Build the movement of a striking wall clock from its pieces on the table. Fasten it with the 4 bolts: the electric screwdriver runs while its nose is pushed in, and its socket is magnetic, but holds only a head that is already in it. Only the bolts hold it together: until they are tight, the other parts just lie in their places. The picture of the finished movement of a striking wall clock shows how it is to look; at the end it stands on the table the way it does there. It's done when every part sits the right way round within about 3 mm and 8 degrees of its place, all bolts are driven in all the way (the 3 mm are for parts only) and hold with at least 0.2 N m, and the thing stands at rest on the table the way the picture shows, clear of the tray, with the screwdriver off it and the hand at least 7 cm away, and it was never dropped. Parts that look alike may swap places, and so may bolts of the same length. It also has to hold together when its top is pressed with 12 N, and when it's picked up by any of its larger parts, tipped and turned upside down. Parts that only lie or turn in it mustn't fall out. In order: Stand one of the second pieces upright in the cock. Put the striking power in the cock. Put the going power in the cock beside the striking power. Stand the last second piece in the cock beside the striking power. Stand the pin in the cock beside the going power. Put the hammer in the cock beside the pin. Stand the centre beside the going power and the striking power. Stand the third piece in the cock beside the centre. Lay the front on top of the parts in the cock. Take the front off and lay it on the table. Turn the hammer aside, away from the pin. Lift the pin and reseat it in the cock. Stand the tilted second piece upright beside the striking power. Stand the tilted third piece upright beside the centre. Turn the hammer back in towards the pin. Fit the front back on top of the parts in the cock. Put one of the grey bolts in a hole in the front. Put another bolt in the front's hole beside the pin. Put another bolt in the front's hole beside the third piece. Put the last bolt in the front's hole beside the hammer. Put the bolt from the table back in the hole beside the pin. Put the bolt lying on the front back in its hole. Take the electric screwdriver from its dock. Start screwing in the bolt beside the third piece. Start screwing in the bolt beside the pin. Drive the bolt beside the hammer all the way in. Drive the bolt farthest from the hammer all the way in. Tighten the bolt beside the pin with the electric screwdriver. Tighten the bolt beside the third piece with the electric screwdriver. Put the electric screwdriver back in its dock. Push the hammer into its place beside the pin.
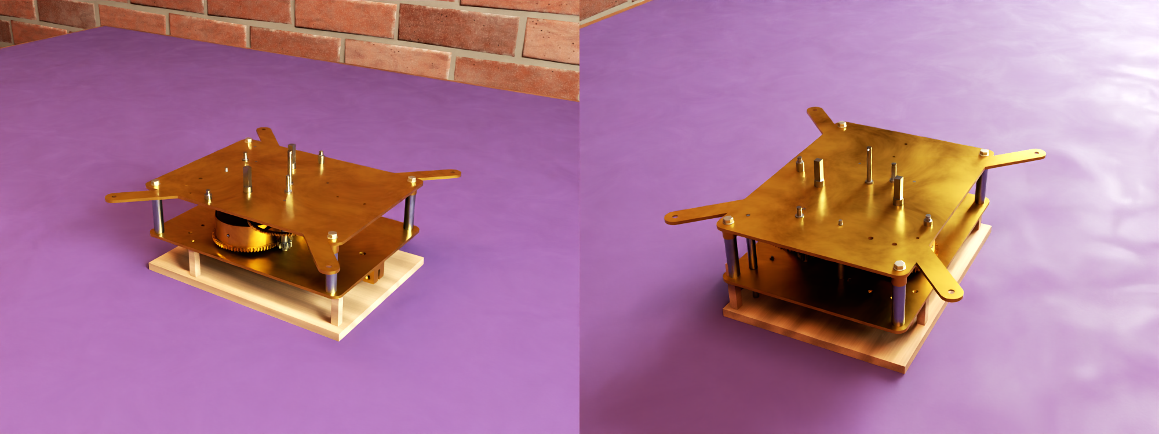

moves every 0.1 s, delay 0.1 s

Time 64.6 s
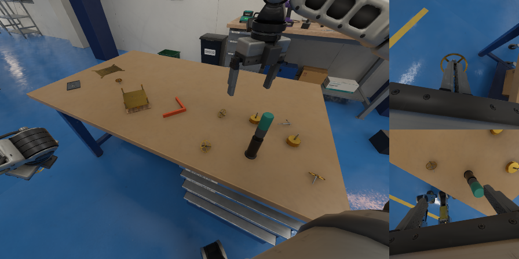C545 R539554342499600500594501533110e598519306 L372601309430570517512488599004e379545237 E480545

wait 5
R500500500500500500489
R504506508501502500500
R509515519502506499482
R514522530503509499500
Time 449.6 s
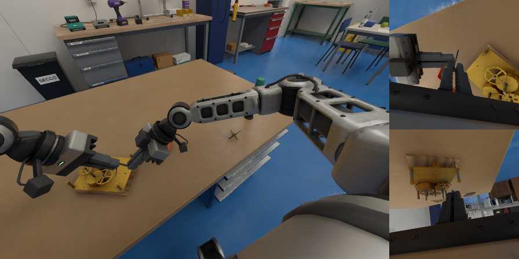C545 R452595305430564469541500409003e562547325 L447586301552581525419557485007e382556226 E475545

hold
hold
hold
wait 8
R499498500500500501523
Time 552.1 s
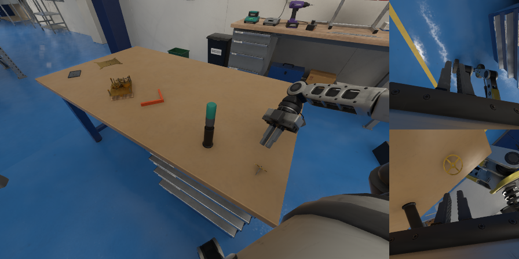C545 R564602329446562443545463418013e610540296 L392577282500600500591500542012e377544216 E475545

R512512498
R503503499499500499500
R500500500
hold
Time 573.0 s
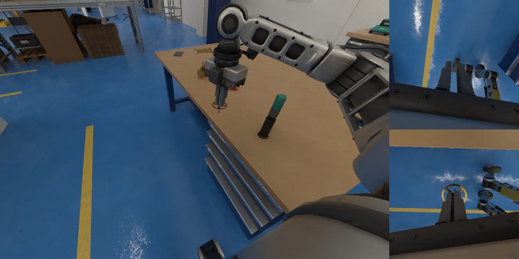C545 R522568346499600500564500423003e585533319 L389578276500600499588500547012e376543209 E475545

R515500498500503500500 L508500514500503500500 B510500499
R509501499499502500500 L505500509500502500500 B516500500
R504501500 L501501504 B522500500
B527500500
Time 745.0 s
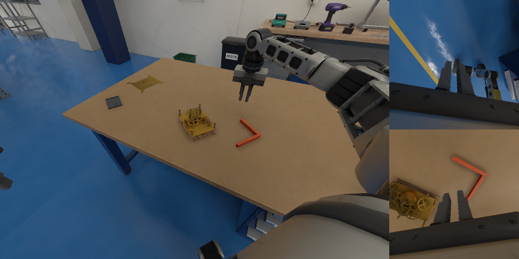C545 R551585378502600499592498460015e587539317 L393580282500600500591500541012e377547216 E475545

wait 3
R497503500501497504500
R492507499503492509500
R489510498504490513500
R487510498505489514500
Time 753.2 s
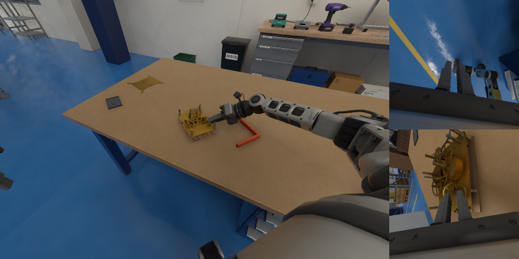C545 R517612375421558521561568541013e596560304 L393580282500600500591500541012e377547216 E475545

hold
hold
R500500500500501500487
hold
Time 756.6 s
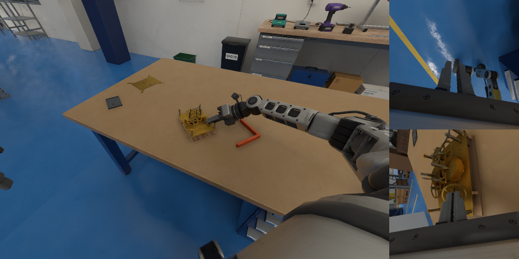C545 R516613375422558522562568540002e594561304 L393580282500600500591500541012e377547216 E475545

R502490499
R501482500
R500472501
R499468501
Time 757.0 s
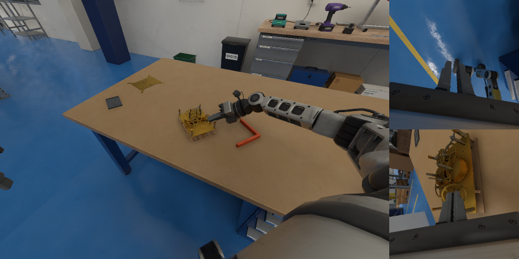C545 R516608375422558522562568540002e596558304 L393580282500600500591500541012e377547216 E475545

R500471500
R501480500
R501490501
hold
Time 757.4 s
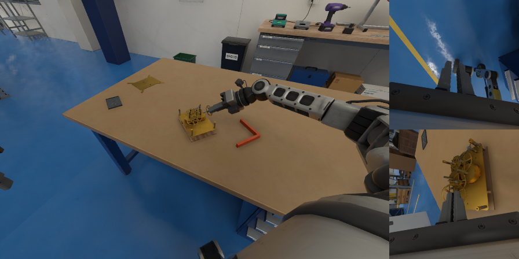C545 R517596376422558522562568540002e599553304 L393580282500600500591500541012e377547216 E475545

hold
hold
hold
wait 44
R499500499497501497500
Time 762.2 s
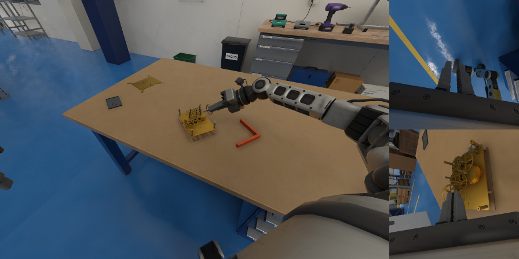C545 R516596376422558522561568540002e599553304 L393580282500600500591500541012e377547216 E475545

R498499499493503492500
R498498500490506488500
R499499501489508487500
R498499501490508487500
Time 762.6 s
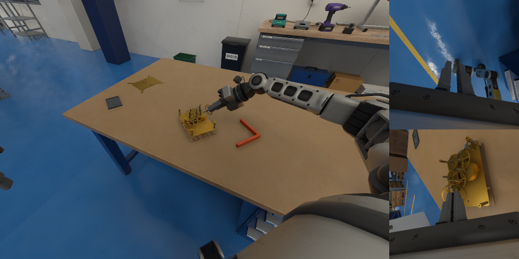C545 R516595375429568519570564531002e597551307 L393580282500600500591500541012e377547216 E475545

R498498501490508486500
R497497501490508486500
R497498501491509486500e482491515
R497498501491509486500
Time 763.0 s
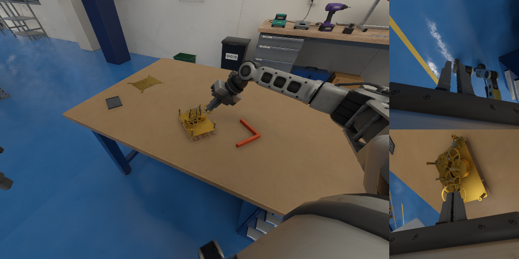C545 R515595376447583515585552512002e591548313 L393580282500600500591501541012e377547216 E475545

R498498501492510486500
R498498500493510486500
R498498500493510486500
R498498501493510486500
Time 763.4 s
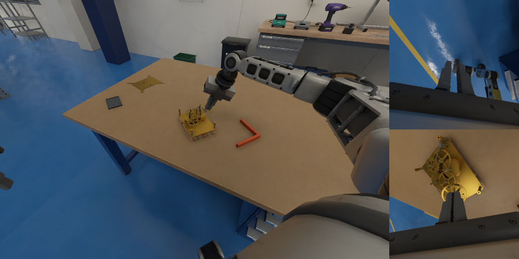C545 R514594376468594511594533494002e582545319 L393580282500600500591501541012e377547216 E475545

R499498501494510485500
R498497501495509486500
R498496501496509487500
R498497500497507491500
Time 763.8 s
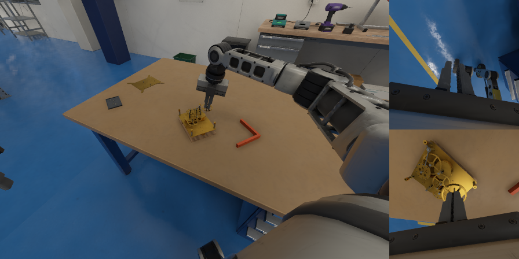C545 R513593376490599505597511477002e571542324 L393580282500600500591501541012e377547216 E475545

R499499500499503496500
hold
hold
hold
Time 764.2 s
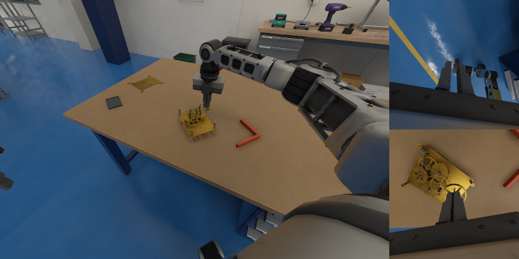C545 R513592377499600503596502471002e566541325 L393580282500600500591500541012e377547216 E475545

hold
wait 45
R499501500
R495508501
R492517501500499501500
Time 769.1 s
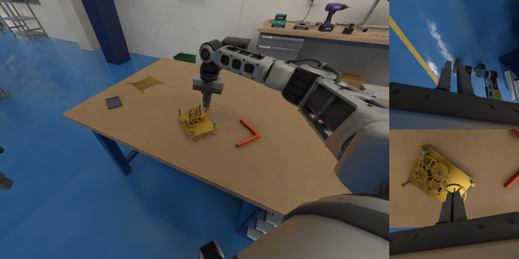C545 R512593377498600503596502471002e566541325 L393580282500600500591500541012e377547216 E475545

R492521500
R494520500
R497519499
R499518500
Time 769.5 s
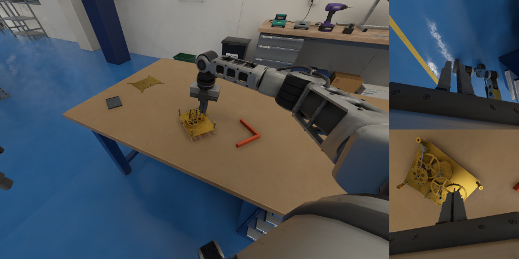C545 R509602377498600503596503472002e563544325 L393580282500600500591500541012e377547216 E475545

R500515500500500501500
R500511500500500502500
R500508500501500503500e506501499
R500506500502500504500
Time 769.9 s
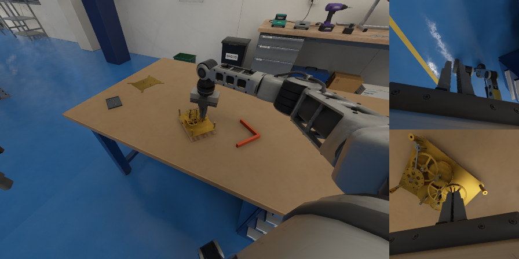C545 R509608377496600503596505472002e562547325 L393580282500600500591500541012e377547216 E475545

hold
hold
hold
hold
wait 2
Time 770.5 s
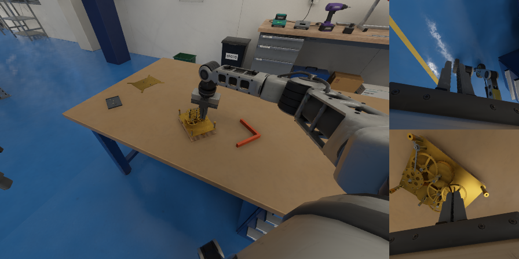C545 R509608377493600504596508472002e565547324 L393580282500600500591500541012e377546216 E475545

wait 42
R500502500499500501500
R500503501
R499503501498500501500
R499502501498500501500
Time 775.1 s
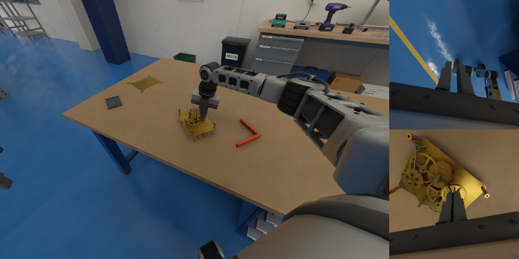C545 R509609377492600503596509472002e564548324 L393580282500600500591500541012e377547216 E475545

hold
R500500500
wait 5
R501499500
hold
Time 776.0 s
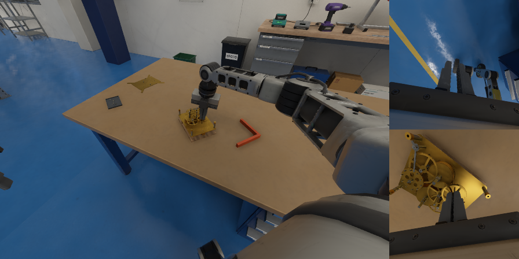C545 R509609377491600502595509472002e564548324 L393580282500600500591500541012e377547216 E475545

hold
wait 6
R500501500
R500502500
R500502500
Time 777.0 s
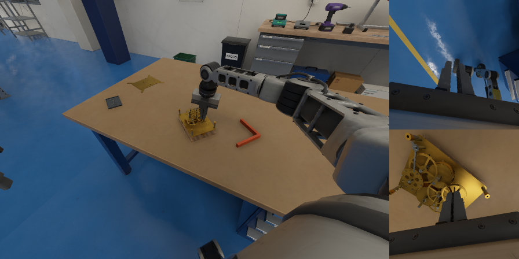C545 R509609377491600502595509472002e564548324 L393580282500600500591500541012e377547216 E475545

R501502500
hold
hold
hold
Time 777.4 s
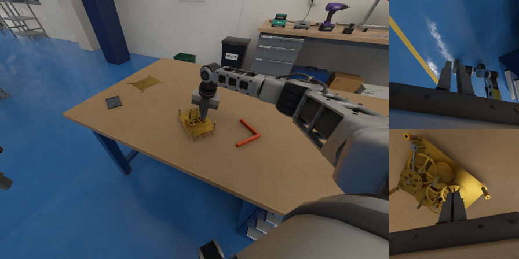C545 R509610377491600502595509472002e564548324 L393580282500600500591500541012e377547216 E475545

hold
hold
hold
hold
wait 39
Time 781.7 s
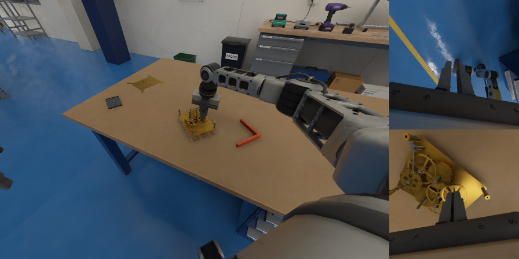C545 R510610377491600502595509472002e564548324 L393580282500600500591500541012e377547216 E475545

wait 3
R499500500
hold
R499501500499500499500
R499501500
hold
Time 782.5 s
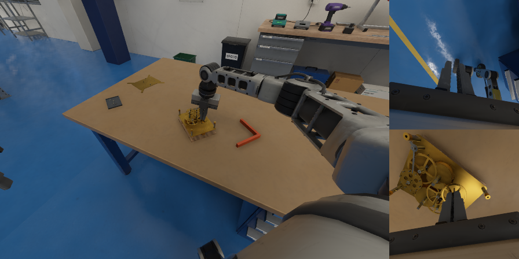C545 R509610377492600501596508472002e563548324 L393580282500600500591500541012e377547216 E475545

R499501500
hold
hold
hold
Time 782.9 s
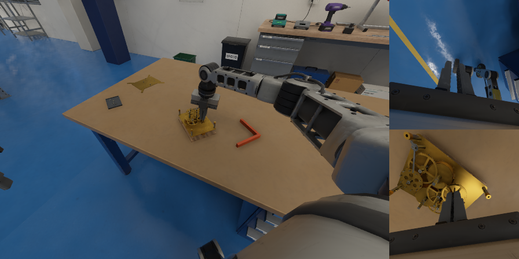C545 R509610377492600501596508472002e563548325 L393580282500600500591500541012e377547216 E475545

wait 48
R500500500
hold
hold
hold
hold
hold
hold
hold
hold
R499500500500500499500
hold
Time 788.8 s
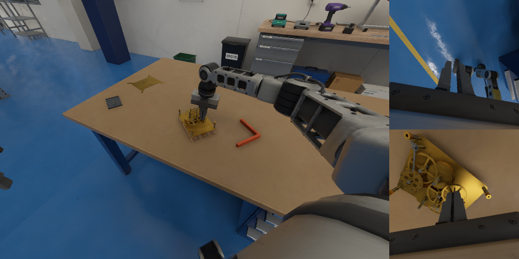C545 R509610377492600501596508472002e563548324 L393580282500600500591500541012e377547216 E475545

hold
hold
hold
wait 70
R499501501
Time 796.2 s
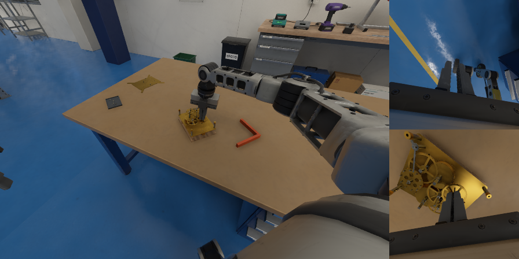C545 R509610377493600501596507472002e562548325 L393580282500600500591500541012e377547216 E475545

hold
R500500501
R500500501500500501500
hold
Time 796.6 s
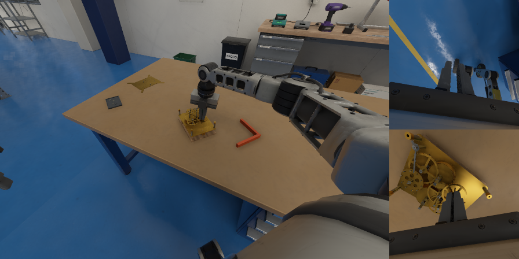C545 R509610377493600501596507472002e562548325 L393580282500600500591500541012e377547216 E475545

hold
hold
hold
hold
R500500500
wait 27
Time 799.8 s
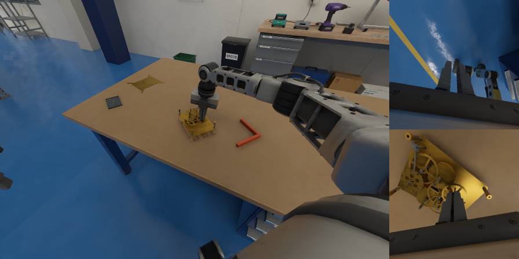C545 R509610377492600501596508472002e562548325 L393580282500600500591500541012e377547216 E475545

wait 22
R500500499
hold
hold
hold
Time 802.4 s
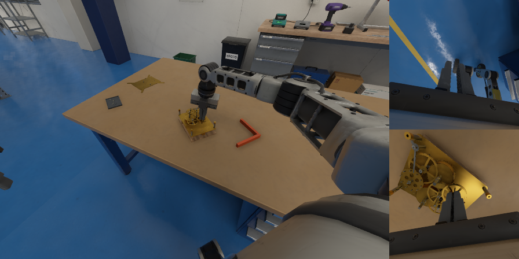C545 R509610377492600501596508472002e562548325 L393580282500600500591500541012e377547216 E475545

hold
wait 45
R500500500500499500500
R500500500500497500500
R500500500500495500500
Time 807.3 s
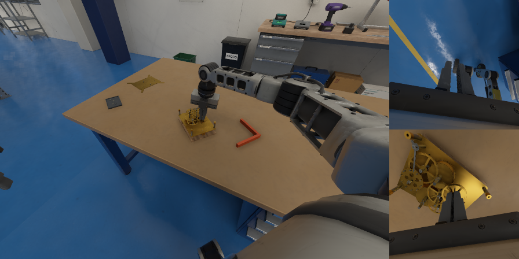C545 R509610377492600501596508473002e562548325 L393580282500600500591500541012e377547216 E475545

R500500500500495500500
R500500500500496500500
hold
hold
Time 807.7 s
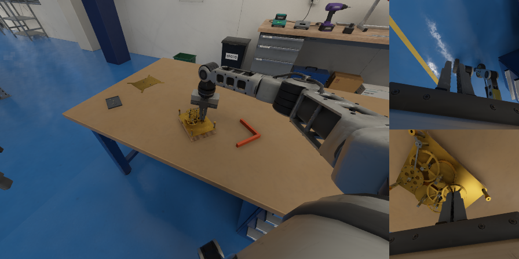C545 R509610377492600500598508479002e562548325 L393580282500600500591500541012e377547216 E475545

hold
hold
hold
hold
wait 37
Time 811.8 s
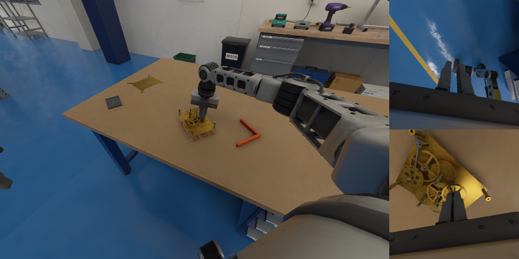C545 R509610377492600500598507479003e562548325 L393580282500600500591500541012e377547216 E475545

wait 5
R499500500500500500514
R499500500500500500506
hold
R501501500
hold
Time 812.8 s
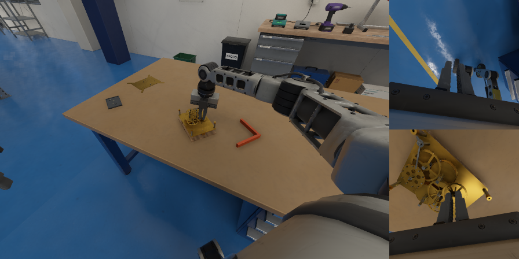C545 R508610377492600500598507479007e562548325 L393580282500600500591500541012e377547216 E475545

hold
hold
hold
hold
hold
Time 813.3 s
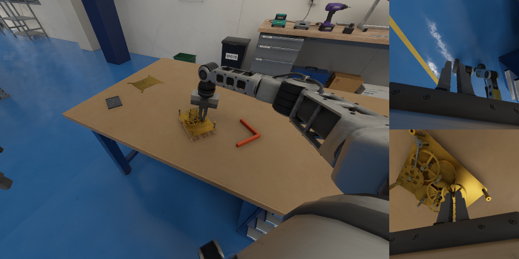C545 R509610377492600500598507479007e562548325 L393580282500600500591500541012e377547216 E475545

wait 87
R500499500
R500498500
R501497500
R501496500
R501494500
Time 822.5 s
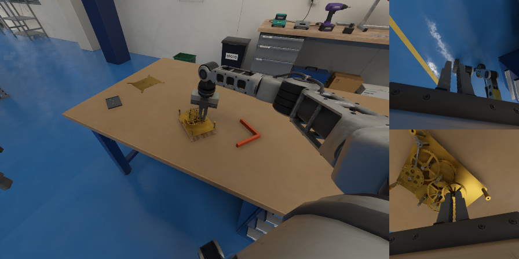C545 R509609377492600500598507479007e562548325 L393580282500600500591500541012e377547216 E475545

R500492500
R500488500500500500509
R500483500
R501478501500500500522
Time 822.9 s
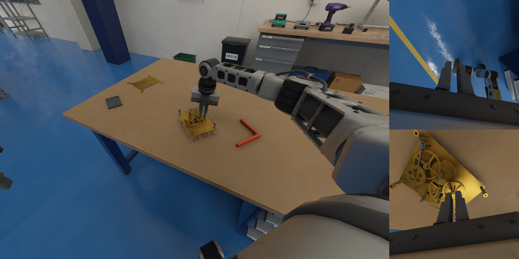C545 R509606377492600500598507479008e563546325 L393580282500600500591500541012e377547216 E475545

R500475501
R500478500
R500488500
hold
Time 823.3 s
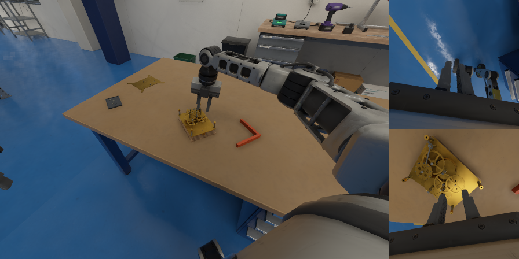C545 R509596377492600500598508479030e564543325 L393580282500600500591500541012e377547216 E475545

R500500500
hold
hold
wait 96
R500500501501497500500
